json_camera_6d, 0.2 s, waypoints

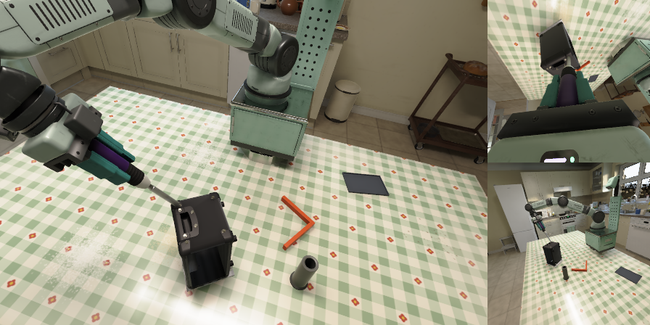R -206 9 407, 42 53 73, -8 -78 62, 30. Camera 651, 9 -71 -70
{"arm": {"position": [-0.206, 0.009, 0.407], "rotation": [-0.902, 0.322, 0.289, -0.080, -0.781, 0.619], "gripper": 0.030}}

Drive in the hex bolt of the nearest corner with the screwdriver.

{"arm": {"position": [-0.205, 0.009, 0.407], "rotation": [-0.903, 0.322, 0.285, -0.083, -0.781, 0.619], "gripper": 0.000}}
